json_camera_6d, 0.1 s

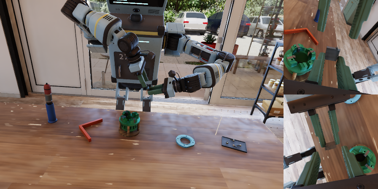R 15 -62 904, 35 77 52, -17 61 -78, 42. L 46 -18 933, -92 18 35, 17 -60 78, 23. Base. Camera 609, 5 -90 -44
{"right": {"position": [0.015, -0.062, 0.904], "rotation": [0.919, -0.185, -0.349, -0.173, 0.605, -0.777], "gripper": 0.042}, "left": {"position": [0.046, -0.018, 0.933], "rotation": [-0.351, -0.776, -0.524, 0.174, -0.604, 0.778], "gripper": 0.023}, "base": [0.000, 0.000, 0.000]}

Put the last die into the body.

{"right": {"position": [0.015, -0.062, 0.906], "rotation": [0.919, -0.185, -0.348, -0.173, 0.605, -0.777], "gripper": 0.042}, "left": {"position": [0.046, -0.018, 0.933], "rotation": [-0.351, -0.776, -0.524, 0.174, -0.604, 0.778], "gripper": 0.001}, "base": [0.000, 0.000, 0.000]}
